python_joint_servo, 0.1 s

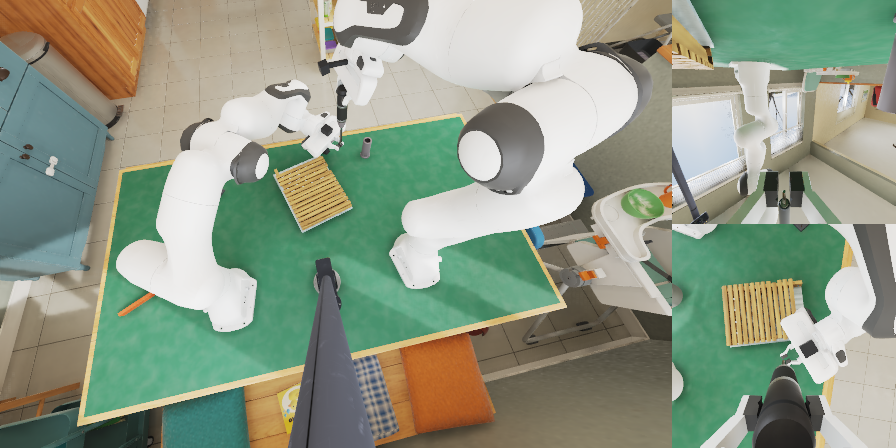R joints -10 -14 24 128 33 67 -100, 511 -161 378, -7 41 -91, 99 17 0, 36. L joints 34 62 -6 69 78 104 46, 518 -153 141, -76 -64 -8, 65 -76 0, 9. Camera -105 -12 887, 35 -7 -93, -21 -98 0
right.servo_j([-0.174, -0.245, 0.417, 2.227, 0.572, 1.178, -1.746])
right.gripper.move(0.036)
left.servo_j([0.592, 1.087, -0.099, 1.202, 1.356, 1.814, 0.799])
left.gripper.move(0.009)

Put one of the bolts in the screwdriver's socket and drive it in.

right.servo_j([-0.174, -0.249, 0.414, 2.220, 0.571, 1.189, -1.743])
right.gripper.move(0.000)
left.gripper.move(0.010)
